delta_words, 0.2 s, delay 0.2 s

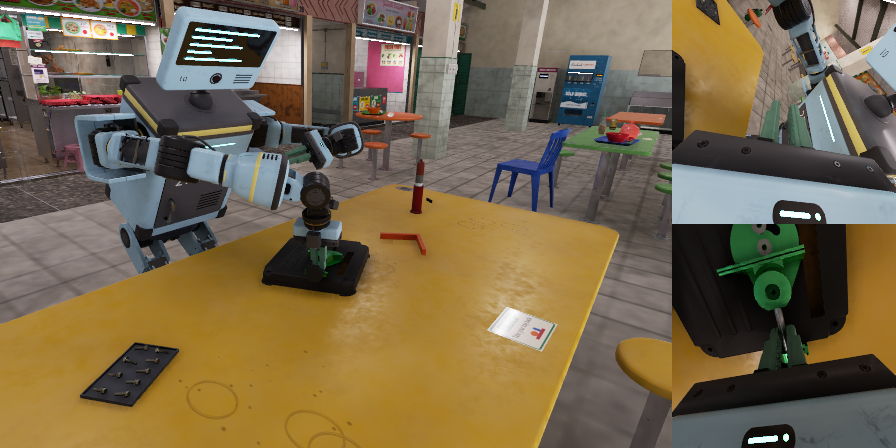R -30 465 954, 5 98 17, 97 -1 -23, 9. L -132 249 1224, -81 18 -55, -50 -70 51, 13. Base. Camera 529, 1 35 94, 100 -3 0

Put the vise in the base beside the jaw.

R right 1 down 5 away 5 tipnear 1 close 9 L right 0
